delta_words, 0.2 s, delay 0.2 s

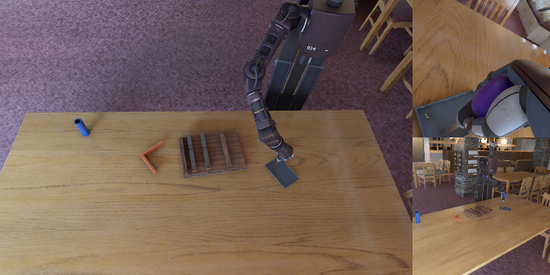R 363 1026 547, 3 99 14, 94 2 -35, 23, tips 13 21 105, 19 56 105, 5 57 104, -9 36 47, -18 35 42. Base. Camera 1180, 1 85 52, 100 -2 0

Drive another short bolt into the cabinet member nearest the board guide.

R right 8 near 4 cw 6 close 15t501515496i499494499m500491496r500500500l501499501 B500500500
